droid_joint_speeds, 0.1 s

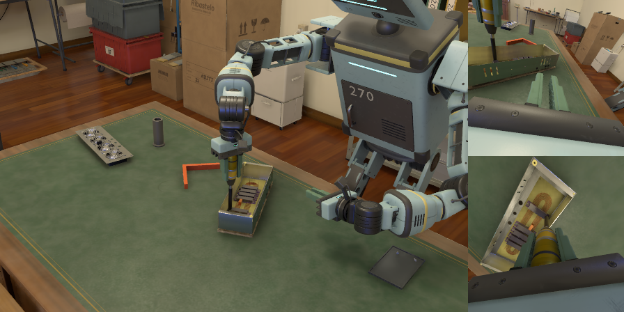R joints 117 17 -103 59 -81 79 -38, 636 -136 147, 2 3 -100, 98 -20 1, 32. L joints 60 28 -40 78 120 -73 95, 500 62 115, -17 -97 -18, -99 17 0, 12. Torso joints 425. Base. Camera 1550 775 918, -62 -62 -48, -71 70 2

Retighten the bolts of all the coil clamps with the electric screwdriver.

[-0.01, -0.04, 0.00, -0.07, 0.01, 0.01, -0.03, 1.00, 0.00, 0.00, 0.00, 0.00, 0.00, 0.00, 0.00, 0.89, 0.000, 0.000, 0.000, 0.00]
